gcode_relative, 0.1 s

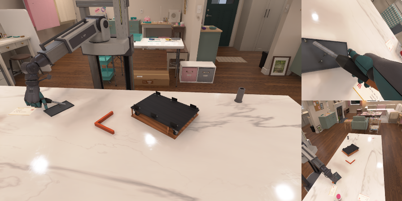R 620 -201 26, -33 -16 -93, 91 21 -36, 0, tips 65 96 79, 21 41 86, 5 33 78, -11 31 73, -28 39 72. Base. Camera 1411 545 573, -85 -8 -52, -9 100 -1

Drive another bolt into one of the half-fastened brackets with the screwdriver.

G91 G1 X-12.8 Y-0.6 Z0.3 A0.0 B-0.1 C-4.2 S0.0
